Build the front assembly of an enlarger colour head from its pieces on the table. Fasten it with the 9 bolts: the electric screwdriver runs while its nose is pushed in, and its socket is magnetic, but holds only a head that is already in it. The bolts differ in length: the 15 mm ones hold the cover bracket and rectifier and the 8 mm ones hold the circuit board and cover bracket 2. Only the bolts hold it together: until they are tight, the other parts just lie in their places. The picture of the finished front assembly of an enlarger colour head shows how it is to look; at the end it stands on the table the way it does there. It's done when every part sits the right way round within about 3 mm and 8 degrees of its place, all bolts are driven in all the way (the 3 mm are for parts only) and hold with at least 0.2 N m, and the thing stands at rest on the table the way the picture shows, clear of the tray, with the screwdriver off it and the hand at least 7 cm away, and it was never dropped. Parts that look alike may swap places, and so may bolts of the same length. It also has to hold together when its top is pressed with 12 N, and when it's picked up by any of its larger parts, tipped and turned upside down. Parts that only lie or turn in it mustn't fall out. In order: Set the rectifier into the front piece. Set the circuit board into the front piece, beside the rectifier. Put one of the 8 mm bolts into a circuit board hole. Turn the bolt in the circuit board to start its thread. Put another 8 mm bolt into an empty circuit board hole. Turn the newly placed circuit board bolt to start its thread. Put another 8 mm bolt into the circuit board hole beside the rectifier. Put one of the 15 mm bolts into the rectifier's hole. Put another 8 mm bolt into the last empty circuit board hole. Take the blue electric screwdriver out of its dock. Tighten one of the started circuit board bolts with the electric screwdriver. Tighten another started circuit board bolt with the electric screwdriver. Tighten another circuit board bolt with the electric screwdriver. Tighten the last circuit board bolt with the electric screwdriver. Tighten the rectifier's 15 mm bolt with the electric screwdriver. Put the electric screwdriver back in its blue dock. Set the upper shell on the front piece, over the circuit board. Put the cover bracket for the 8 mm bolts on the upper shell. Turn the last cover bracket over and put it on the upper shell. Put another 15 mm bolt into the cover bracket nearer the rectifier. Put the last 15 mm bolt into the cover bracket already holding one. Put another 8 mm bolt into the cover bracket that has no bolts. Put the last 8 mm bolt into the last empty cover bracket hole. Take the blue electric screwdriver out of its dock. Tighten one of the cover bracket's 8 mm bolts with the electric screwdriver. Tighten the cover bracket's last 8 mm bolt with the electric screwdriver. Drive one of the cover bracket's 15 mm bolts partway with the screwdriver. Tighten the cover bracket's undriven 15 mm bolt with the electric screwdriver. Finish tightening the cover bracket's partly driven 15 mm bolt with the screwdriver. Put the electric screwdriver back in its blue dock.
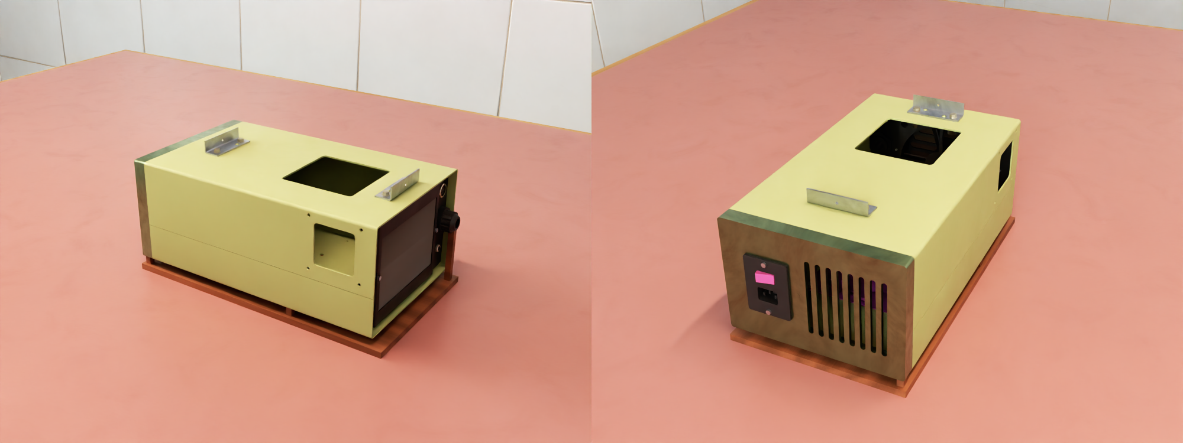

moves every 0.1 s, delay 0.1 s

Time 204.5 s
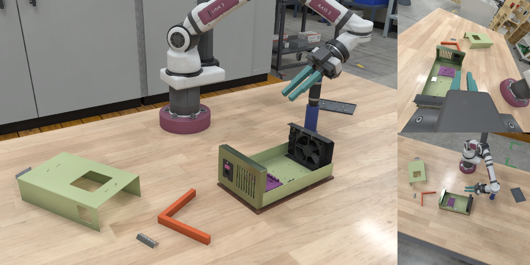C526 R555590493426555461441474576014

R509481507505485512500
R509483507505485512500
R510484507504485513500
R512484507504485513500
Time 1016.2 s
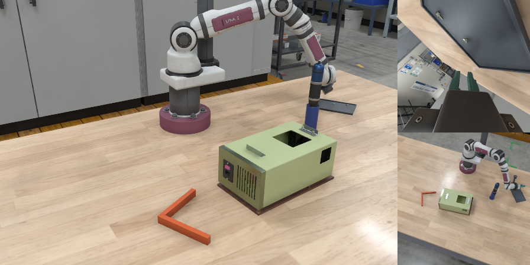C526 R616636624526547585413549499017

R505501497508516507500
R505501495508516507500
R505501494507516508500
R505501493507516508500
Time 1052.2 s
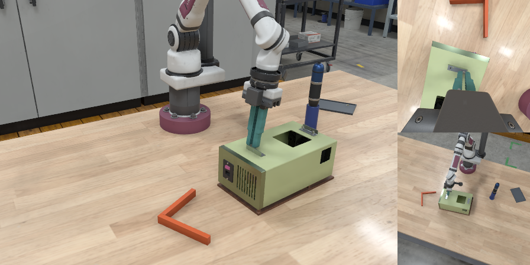C526 R531614467489599496427495568006

R500502500
R500502500
hold
hold
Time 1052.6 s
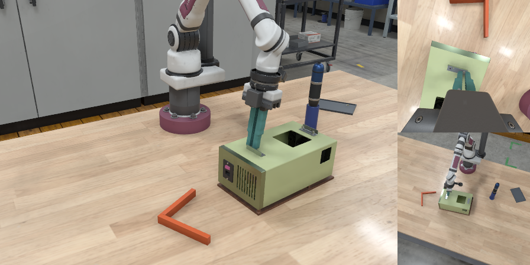C526 R531615467489599496427494568006

R500501500
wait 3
R500501500500500500514
R500501500500500500505
hold
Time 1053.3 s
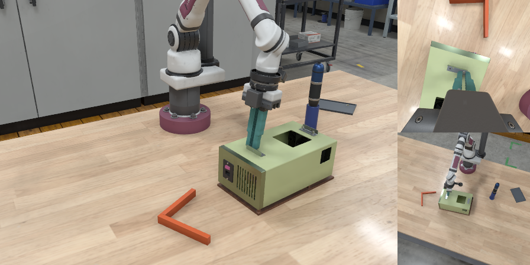C526 R530616467488599496427494568020

hold
hold
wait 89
R500497500
R500491500
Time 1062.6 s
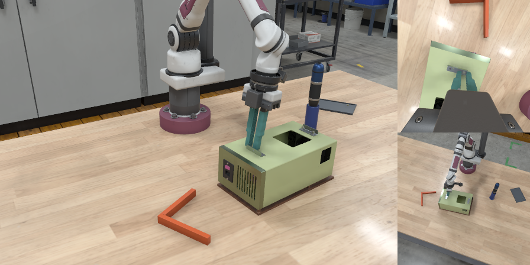C526 R530615467489599496427494568011

R502482501
R505473502
R515473506501497500500
R528482512502494499500
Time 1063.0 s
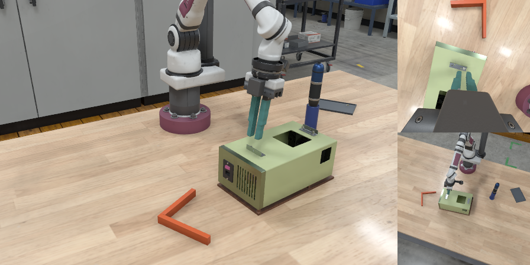C526 R533606468489599496426494567011

R539492517502492499500
R545500521502490499500
R549504523503489499500
R550504524503489498500
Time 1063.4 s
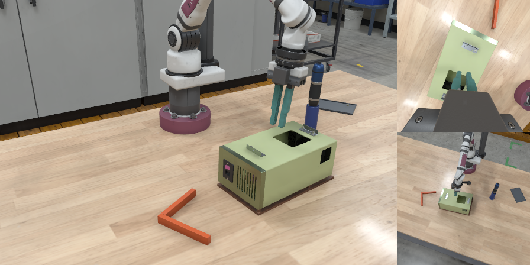C526 R550604476490599497418493556011

R549504525502489498500
R548503526502489498500
R546504529502489498500
R544507531502489497500
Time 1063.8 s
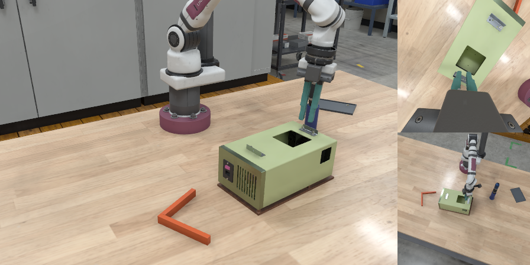C526 R570606486491600498410493543011

R543510533502489497500
R542513534502488498500
R540516536502488498500
R537519538502489498500
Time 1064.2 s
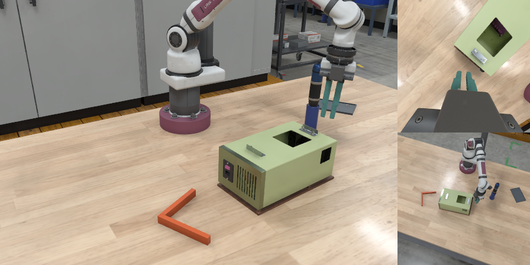C526 R586611500493600499404494528011

R535518539502489497500
R533516541502489497500
R532514543502489497500
R531511545502489497500
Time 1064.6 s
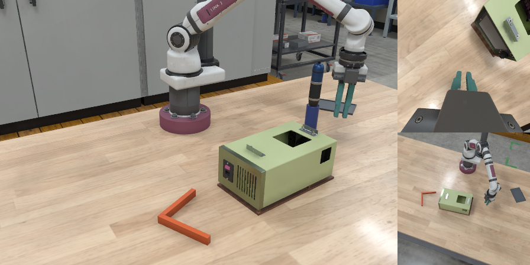C526 R600617517496600500401496513011

R529510545502489497500
R528510546502489497500
R527510547502490497500
R525511548502490497500
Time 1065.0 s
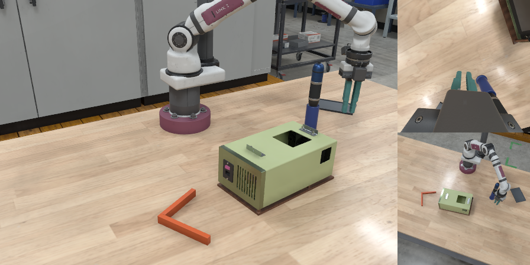C526 R611621535498600502400498497011

R524511549502489497500
R523510550502489496500
R522509551502489496500
R521509551502489496500
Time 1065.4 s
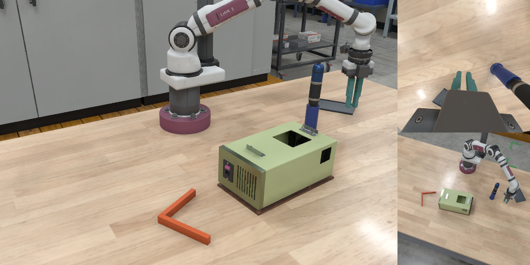C526 R620625555502600503402502482011

R519509552501489495500
R517509553502489495500
R516507554502489495500
R515506554502490495500
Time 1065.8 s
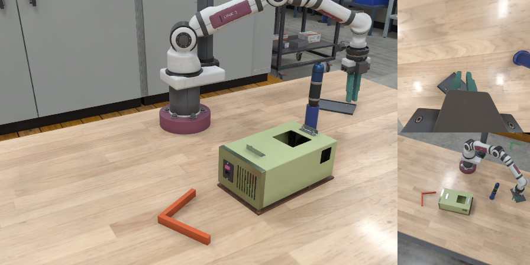C526 R627628576506600505406508467011

R514507552502490494500
R511509549502490494500
R509512541502491495500
R507518529501494497500
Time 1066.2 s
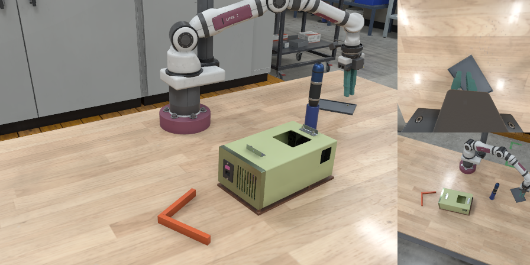C526 R632632596512599508412514455011

R506521516501497498500
R505519507
R503514502
hold
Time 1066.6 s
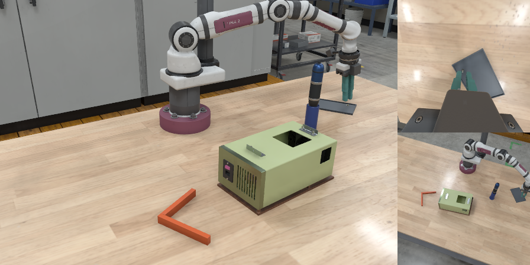C526 R634639600513599509413516453011

hold
R501500500
hold
hold
